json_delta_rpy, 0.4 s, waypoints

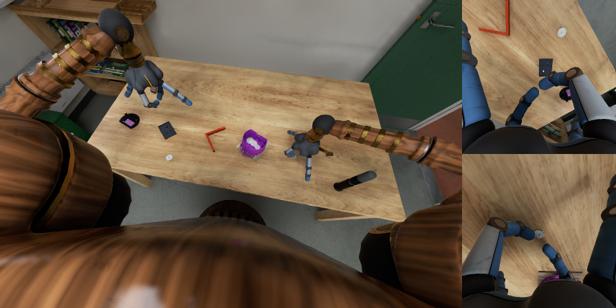R 525 -284 33, -1 0 -100, -34 94 0, 29, tips 0 -24 163, 146 0 157, 0 24 163, -146 0 157. L 536 424 298, -1 0 -100, -100 0 1, 7, tips 0 13 163, 146 0 157, 0 -14 162, -144 0 160. Base. Camera 96 12 823, 42 8 -90, 18 -98 0

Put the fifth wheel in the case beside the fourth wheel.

{"right": {"position": {"x": -0.2, "y": 0.9, "z": -28.3}, "rotation": {"roll": 0.1, "pitch": -0.2, "yaw": -1.8}, "thumb": {"thumb_x": 0.0, "thumb_y": 0.1, "thumb_z": 0.1}, "index": {"index_x": 0.1, "index_y": -0.1, "index_z": -0.1}, "middle": {"middle_x": 0.0, "middle_y": -0.1, "middle_z": 0.4}, "ring": {"ring_x": -0.5, "ring_y": 0.0, "ring_z": 0.7}}, "left": {"position": {"x": 0.1, "y": -0.1, "z": 0.0}, "thumb": {"thumb_x": 0.0, "thumb_y": -0.7, "thumb_z": 0.0}, "index": {"index_x": 0.0, "index_y": 0.0, "index_z": -0.1}, "middle": {"middle_x": 0.0, "middle_y": 0.5, "middle_z": 0.0}, "ring": {"ring_x": -2.7, "ring_y": 0.0, "ring_z": -2.5}}, "base": {"forward": 0.0, "left": -0.2, "turn_left": 0.0}}
